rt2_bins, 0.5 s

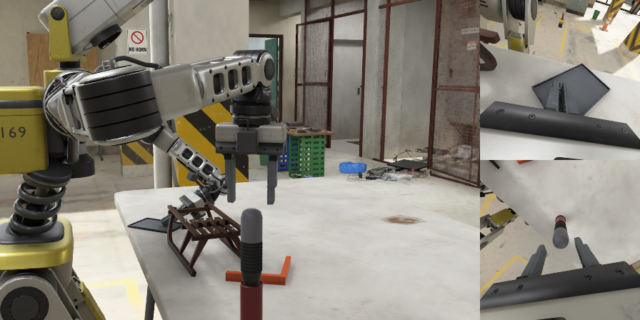R 312 -345 249, 0 0 -100, 87 -50 0, 56. L 291 328 22, -88 -2 -47, -2 100 -1, 6. Base. Camera 22 -1134 447, 32 93 -16, 95 -32 0

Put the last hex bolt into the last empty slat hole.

0 128 128 128 128 128 128 125 128 121 186 129 89 169 246 128 128 128
